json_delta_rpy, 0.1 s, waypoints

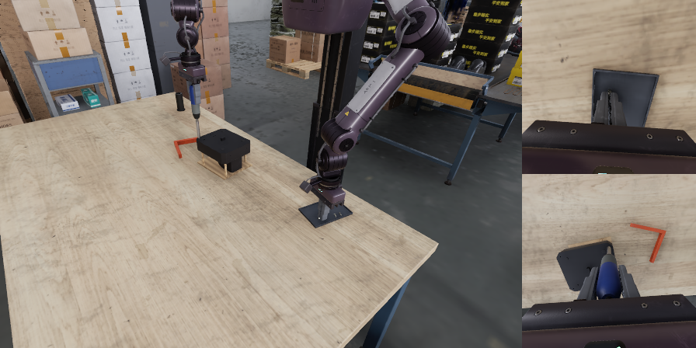R 495 -163 1029, 0 -1 -100, 0 -100 1, 30. L 367 369 775, 0 0 -100, -20 -98 0, 2. Base. Camera 962 785 1394, -53 -64 -55, -78 63 1

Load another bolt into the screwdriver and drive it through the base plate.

{"right": {"position": {"x": -1.7, "y": -1.2, "z": -0.6}, "rotation": {"roll": 0.0, "pitch": -0.3, "yaw": 0.0}, "grip": 0.00}, "left": {"position": {"x": 0.0, "y": 0.2, "z": -0.9}, "rotation": {"roll": 0.2, "pitch": 0.4, "yaw": -0.7}, "grip": 0.04}, "base": {"forward": 0.1, "left": 0.9, "turn_left": 0.0}}
